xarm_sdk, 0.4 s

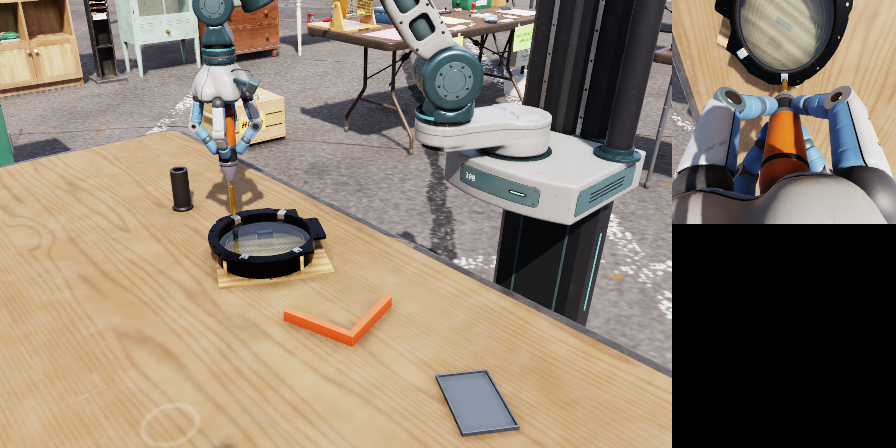R 547 -320 961, -1 0 -100, 74 -68 -1, 27, tips 0 -23 156, 25 0 156, 0 23 157, -22 0 157. Base. Camera 1129 654 1354, -59 -67 -45, -75 66 0
arm.set_servo_cartesian([546.9, -319.5, 961.5, -179.6, 0.0, 47.4])
arm.set_gripper_position(145)
arm.move_thumb(0.0, -23.2, 156.2)
arm.move_index(24.7, 0.0, 156.0)
arm.move_middle(0.0, 23.1, 156.8)
arm.move_ring(-22.1, 0.0, 156.7)
base.move(0.0, 0.0, 0.0)

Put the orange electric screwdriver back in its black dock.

arm.set_servo_cartesian([546.1, -320.1, 971.3, -179.7, 0.0, 47.4])
arm.set_gripper_position(65)
arm.move_thumb(0.0, 3.7, 140.2)
arm.move_index(-14.3, -6.0, 129.0)
arm.move_middle(-1.0, -17.9, 126.8)
arm.move_ring(20.9, -5.0, 123.7)
